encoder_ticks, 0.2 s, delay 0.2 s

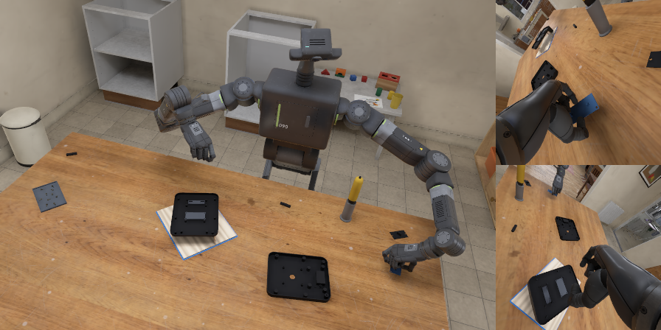R joints 50 57 -10 118 97 -100 -12, 380 -269 294, 0 0 -100, 50 86 0, 23, tips 16 20 106, 17 74 108, 6 43 75, -10 40 66, -22 39 59. L joints 48 69 -52 67 115 -86 -110, 413 469 36, 9 -1 -100, 14 99 0, 18, tips 17 -23 106, 17 -68 108, 7 -44 66, -10 -42 59, -21 -41 53. Torso joints 264. Base. Camera 1323 106 1126, -75 -17 -65, -27 96 7
2619,2701,1938,3389,3153,912,1913,23,16,20,106,17,74,108,6,43,75,-10,40,66,-22,39,59,2597,2829,1456,2812,3357,1073,792,18,17,-23,106,17,-68,108,7,-44,66,-10,-42,59,-21,-41,53,264,0,0,2048

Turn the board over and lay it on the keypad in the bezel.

2619,2701,1938,3389,3153,912,1913,23,16,20,106,17,74,108,6,43,74,-10,41,66,-22,39,59,2603,2833,1460,2817,3358,1064,801,14,17,-24,105,17,-64,106,7,-44,66,-10,-42,58,-21,-41,53,263,0,0,2048
